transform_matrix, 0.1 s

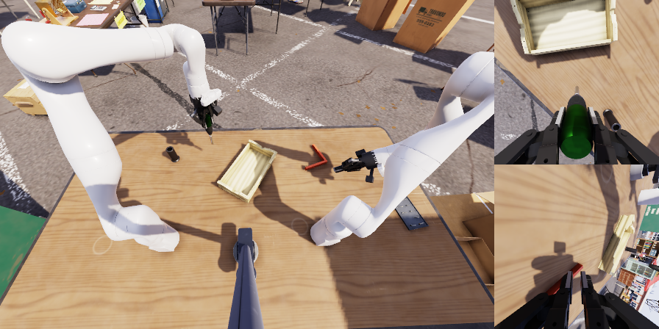R 329 -456 862, 8 73 -68, -8 68 73, 12. L 493 152 1028, -1 0 -100, -76 64 0, 33. Camera -90 -2 1573, 54 -2 -84, -3 -100 0
right matrix: -0.993 -0.084 0.085 0.329 0.005 0.683 0.731 -0.456 -0.119 0.726 -0.678 0.862; gripper: 0.012
left matrix: -0.644 -0.765 -0.006 0.493 -0.765 0.644 -0.003 0.152 0.006 0.003 -1.000 1.028; gripper: 0.033

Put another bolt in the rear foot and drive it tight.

right matrix: -0.954 -0.295 0.056 0.309 -0.163 0.666 0.728 -0.491 -0.252 0.685 -0.684 0.859
left matrix: -0.644 -0.765 -0.006 0.493 -0.765 0.644 -0.002 0.152 0.005 0.003 -1.000 1.029; gripper: 0.000
